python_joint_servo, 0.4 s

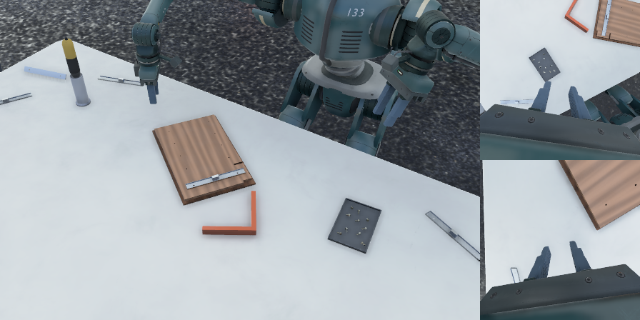R joints 109 83 -118 105 -91 80 -100, 387 -442 831, 0 0 -100, 85 53 0, 38. L joints 104 70 -72 122 -74 96 16, 384 252 1043, 24 -20 -95, -64 -77 0, 35. Torso joints 306. Base. Camera 1269 422 1692, -62 -38 -68, -53 85 1
right.servo_j([1.897, 1.443, -2.060, 1.839, -1.581, 1.400, -1.751])
right.gripper.move(0.038)
left.servo_j([1.809, 1.216, -1.259, 2.123, -1.289, 1.669, 0.278])
left.gripper.move(0.035)
torso.move(0.306)
base.move(0.000, 0.000, 0.000)

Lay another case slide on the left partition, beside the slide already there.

right.servo_j([1.883, 1.608, -2.002, 1.683, -1.602, 1.459, -1.962])
